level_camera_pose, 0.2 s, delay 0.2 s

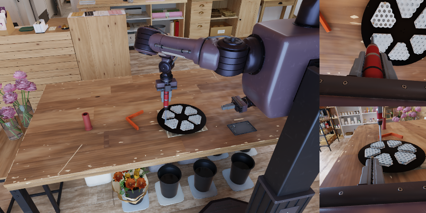R 375 762 1067, -97 13 -19, -20 0 98, 2. L 29 684 1043, -1 100 0, 98 1 20, 29. Base. Camera 1644, -1 58 82, 100 1 0
R594690517403513481480500598002 L507671511499600500598501520029 B500500500

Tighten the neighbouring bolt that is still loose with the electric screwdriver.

R594690517403513481480500598000 L507672511500600500598500520000
